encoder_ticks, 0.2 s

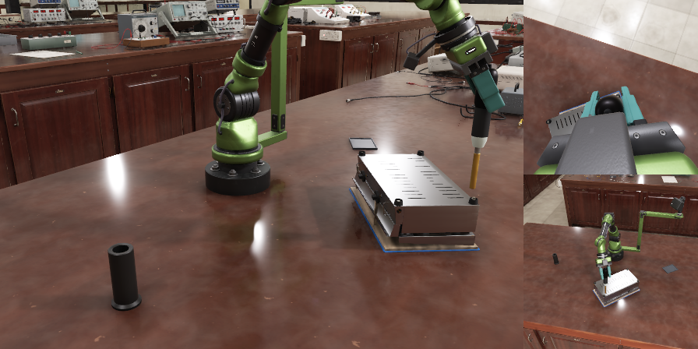R joints 8 25 9 72 -5 64 -53, 571 40 290, 48 24 -84, 50 -87 3, 39. Camera 789 -906 479, -58 74 -35, 79 62 0
2138,2335,2156,2869,1995,2774,1446,39

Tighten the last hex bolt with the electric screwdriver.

2138,2324,2156,2891,1999,2743,1450,29
